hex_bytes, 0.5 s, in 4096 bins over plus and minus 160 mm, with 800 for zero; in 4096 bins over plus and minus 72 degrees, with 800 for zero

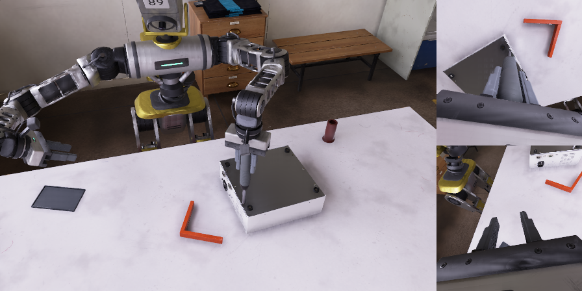R -434 717 808, 67 58 46, 57 0 -82, 40. L 78 713 747, 0 100 0, -92 1 38, 30. Base. Camera 1710, 0 65 76, 100 0 0

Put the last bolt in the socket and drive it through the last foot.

800800800800800800A297FF80080C800800800FFD800800800
